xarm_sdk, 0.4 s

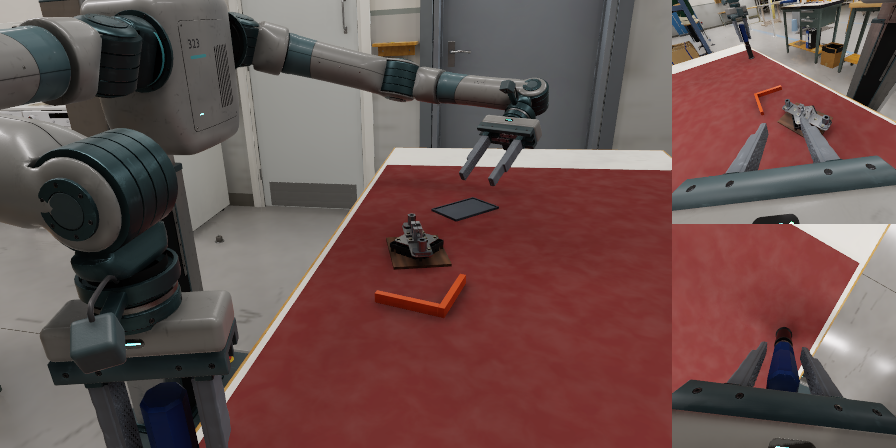R 434 -691 133, 1 1 -100, -96 -29 -1, 62. L 664 134 154, -43 -73 -53, -87 50 0, 60. Base. Camera 672 -957 488, -28 88 -38, 96 27 -6
right.set_servo_cartesian([433.7, -690.6, 133.1, -179.6, 0.4, -73.1])
right.set_gripper_position(413)
left.set_servo_cartesian([664.2, 134.1, 154.4, 179.8, -58.1, -119.9])
left.set_gripper_position(401)
base.move(0.0, 0.0, 0.0)

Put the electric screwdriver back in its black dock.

right.set_servo_cartesian([434.1, -690.8, 168.3, -179.5, 0.4, -73.1])
left.set_servo_cartesian([664.0, 134.0, 154.7, 179.9, -58.1, -119.9])
base.move(0.1, 0.0, 0.0)
